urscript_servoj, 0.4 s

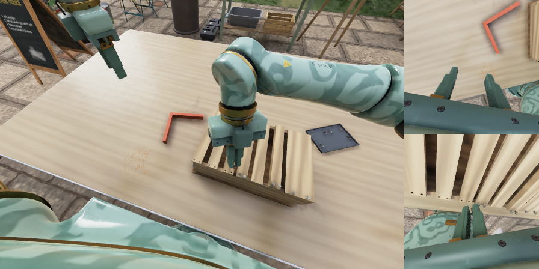R joints 102 8 -88 104 -115 126 25, 355 -9 122, -34 -19 -92, 48 -88 1, 6. L joints 148 66 -115 114 -109 119 -25, 452 331 245, -1 0 -100, -50 -86 1, 49. Torso joints 201. Base. Head 18 57. Camera 196 22 459, 52 17 -84, 31 -95 0
servoj([1.7878, 0.1447, -1.5385, 1.8119, -2.0062, 2.2002, 0.4406]) # right
rq_move(241) # right
servoj([2.5760, 1.1455, -2.0130, 1.9849, -1.9043, 2.0754, -0.4342]) # left
rq_move(142) # left
set_torso([0.201])
set_base([0.000, 0.000, 0.0000])
set_head([0.3133, 0.9931])

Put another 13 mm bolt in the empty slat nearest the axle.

servoj([1.7544, 0.1397, -1.5538, 1.8174, -2.0212, 2.1747, 0.4625]) # right
rq_move(247) # right
set_base([0.000, 0.000, 0.0001])
